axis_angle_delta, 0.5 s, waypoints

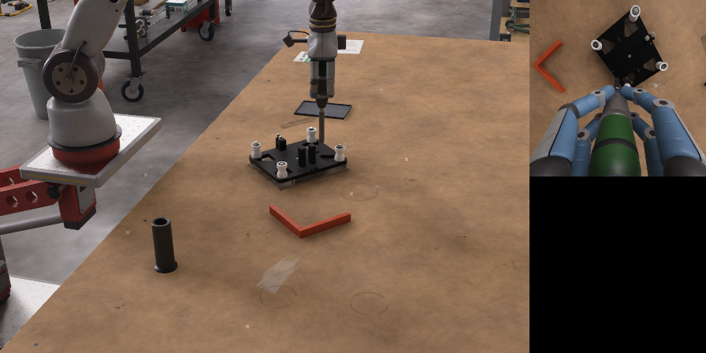R 828 189 222, 0 0 -100, -23 97 0, 6, tips 21 -11 145, 18 11 146, -18 4 145, -18 -7 145. Base. Camera 1272 -1524 928, -29 84 -46, 95 31 -4

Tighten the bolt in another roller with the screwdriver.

position: 4.3 4.5 -0.5; rotation: 0.99 -0.05 0.12 0.1; gripper: 0.0; thumb: -0.2 2.2 -1.2; index: 0.0 -3.4 -2.2; middle: 0.0 -3.2 -2.3; ring: 0.0 3.2 -2.2
base: 0.0 0.0 0.0
